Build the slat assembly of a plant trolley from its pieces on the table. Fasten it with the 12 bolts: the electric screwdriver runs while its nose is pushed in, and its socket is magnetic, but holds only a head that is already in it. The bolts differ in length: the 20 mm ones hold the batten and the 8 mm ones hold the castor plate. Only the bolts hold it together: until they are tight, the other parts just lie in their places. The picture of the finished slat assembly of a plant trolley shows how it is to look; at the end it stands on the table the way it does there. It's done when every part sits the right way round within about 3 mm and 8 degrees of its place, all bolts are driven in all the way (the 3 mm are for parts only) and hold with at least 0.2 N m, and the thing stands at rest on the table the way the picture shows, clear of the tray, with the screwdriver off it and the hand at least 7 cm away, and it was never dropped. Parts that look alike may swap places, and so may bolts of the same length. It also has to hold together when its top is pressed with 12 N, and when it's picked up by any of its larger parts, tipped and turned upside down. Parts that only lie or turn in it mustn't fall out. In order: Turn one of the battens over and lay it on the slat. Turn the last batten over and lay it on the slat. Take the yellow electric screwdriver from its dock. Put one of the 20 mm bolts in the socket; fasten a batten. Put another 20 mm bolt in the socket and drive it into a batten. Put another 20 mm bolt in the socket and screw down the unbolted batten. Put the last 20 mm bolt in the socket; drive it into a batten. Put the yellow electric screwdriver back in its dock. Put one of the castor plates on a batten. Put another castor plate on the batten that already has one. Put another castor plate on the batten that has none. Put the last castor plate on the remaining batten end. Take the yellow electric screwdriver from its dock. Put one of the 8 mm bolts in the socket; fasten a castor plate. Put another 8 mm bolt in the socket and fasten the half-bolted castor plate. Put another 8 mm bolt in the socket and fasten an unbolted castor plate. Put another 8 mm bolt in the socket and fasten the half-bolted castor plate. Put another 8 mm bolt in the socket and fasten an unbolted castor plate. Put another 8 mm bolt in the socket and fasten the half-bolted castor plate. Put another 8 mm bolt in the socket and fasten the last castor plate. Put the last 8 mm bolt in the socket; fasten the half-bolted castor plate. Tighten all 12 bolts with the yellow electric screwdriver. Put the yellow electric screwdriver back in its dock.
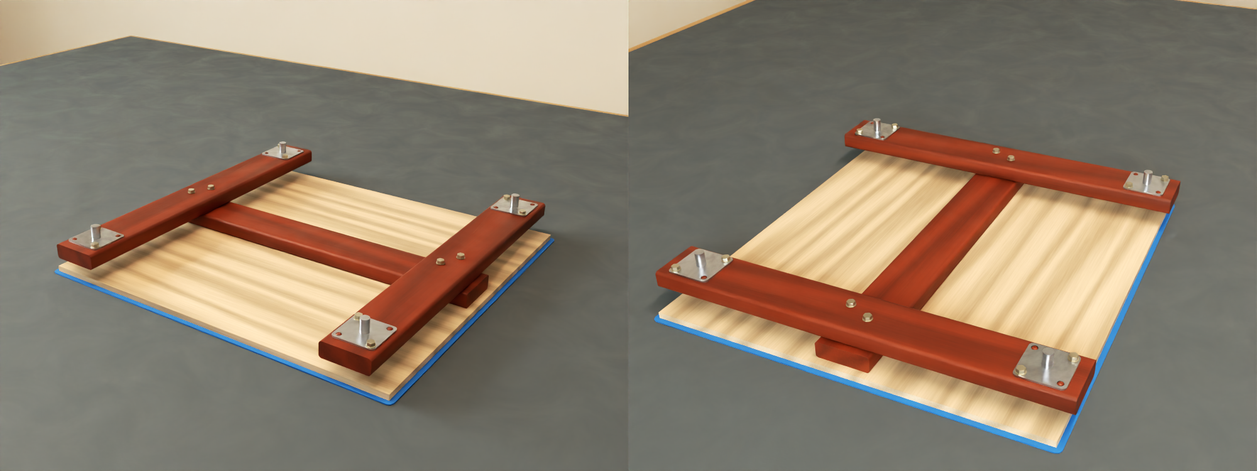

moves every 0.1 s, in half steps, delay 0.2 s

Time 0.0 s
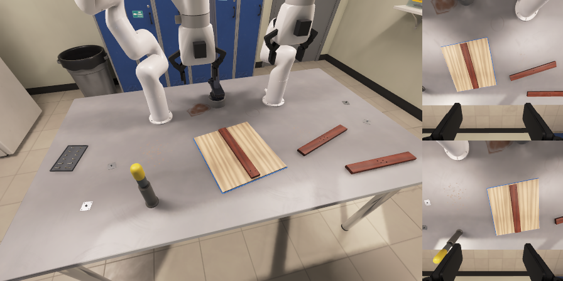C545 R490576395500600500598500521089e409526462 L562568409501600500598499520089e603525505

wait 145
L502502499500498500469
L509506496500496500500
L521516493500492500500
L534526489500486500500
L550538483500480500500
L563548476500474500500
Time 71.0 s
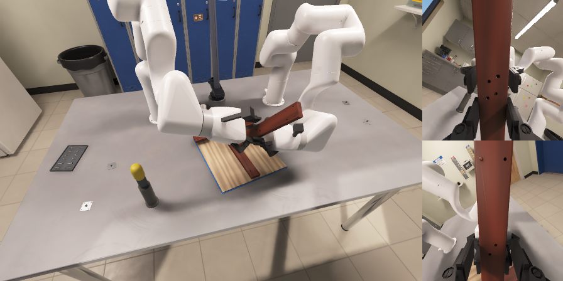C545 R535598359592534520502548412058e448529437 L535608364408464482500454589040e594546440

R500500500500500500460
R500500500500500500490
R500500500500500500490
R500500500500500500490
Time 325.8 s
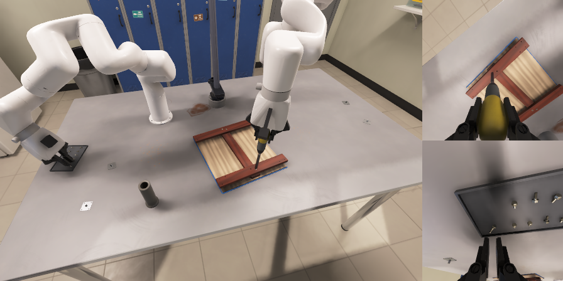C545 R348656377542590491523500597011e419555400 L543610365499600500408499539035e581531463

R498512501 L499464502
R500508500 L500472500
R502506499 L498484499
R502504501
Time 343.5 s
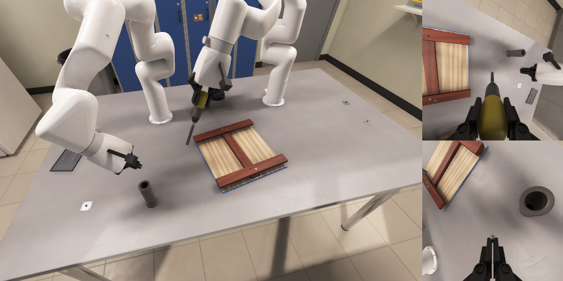C545 R435634356545587523471538412002e438529430 L491589385466590474418458461034e581525480

R566500522480444482500
R569498521478444482500
R568500523479446480500
R563498521480452482500
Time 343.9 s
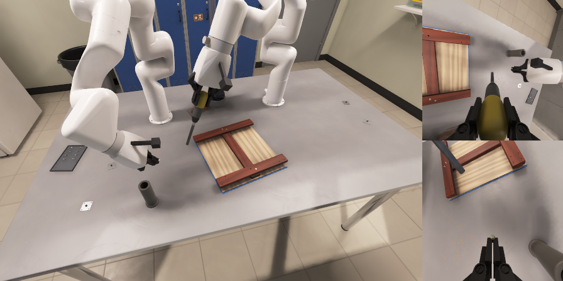C545 R449634360544585528515524404002e438528434 L491589385466590474418458461034e581525480

R558500524485460486500
R551500524489468489500
R540498519492478492500
R531498517495488495500
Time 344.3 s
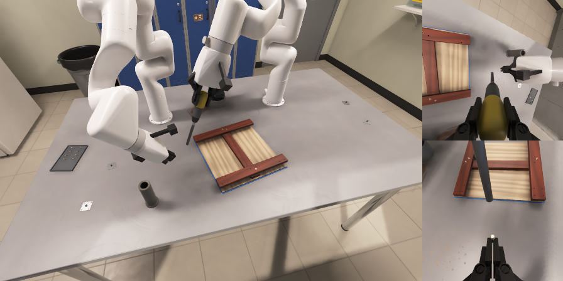C545 R463634365544584532552506415002e439527437 L491589385466590474418458461034e581525480

R521498514499496498500
R511498507
R506500502
hold
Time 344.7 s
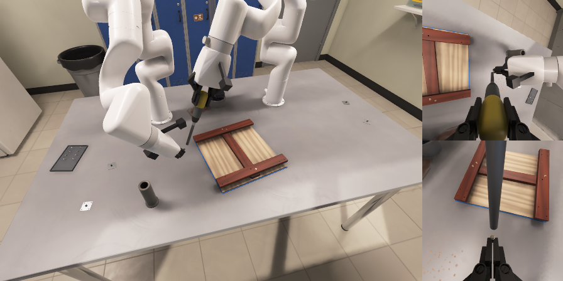C545 R470634369544583534561500421002e438526439 L491589385466590474418458461034e581525480

R500500500
hold
R500500500
hold
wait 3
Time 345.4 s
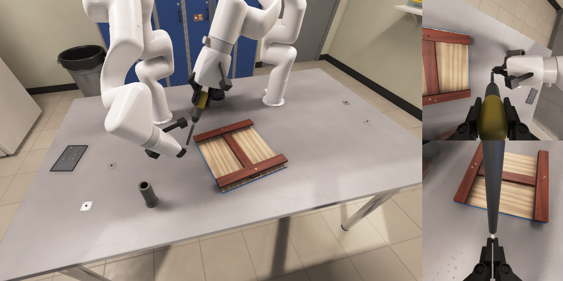C545 R471634369544583534561500420002e438526439 L491589385466590474418458461034e581525480

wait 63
L499500498
L497504497
L497510497
L494514498
L494516498
R500498500 L494514498
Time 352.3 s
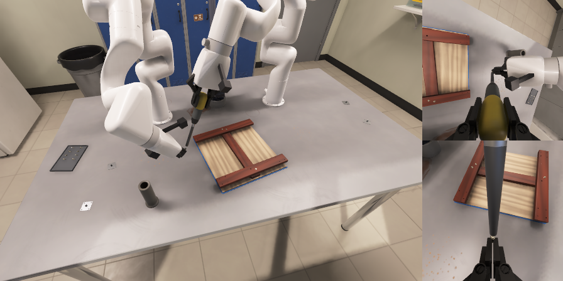C545 R471634369544583534561500420002e438526439 L491590384465590474418458461034e580525479

hold
L499500498
hold
hold
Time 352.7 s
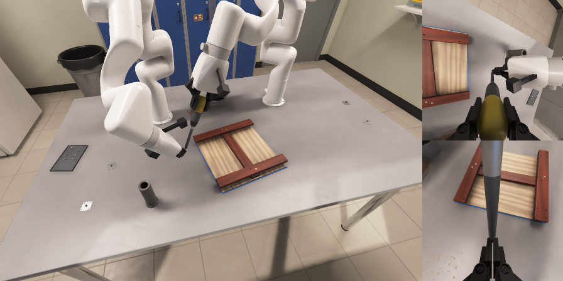C545 R471633369544583534560500420002e438526439 L490593384465590474418458461034e579526478

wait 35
L500500500
hold
L500502500
L500502500503490503500
L500502500509478507500
L500502500514462510500
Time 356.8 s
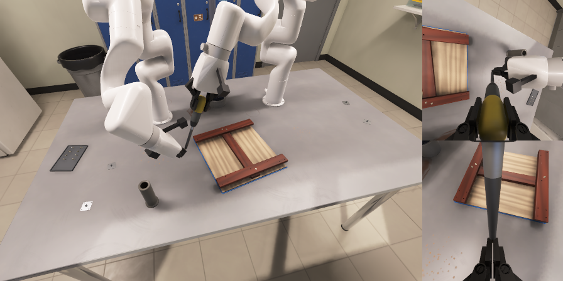C545 R471634369544583534560500420002e438526439 L490593384465590474419457460034e579526478

L500502500519446514500
L500502500522438517500
L501500498524438517500
L498500499524438517500
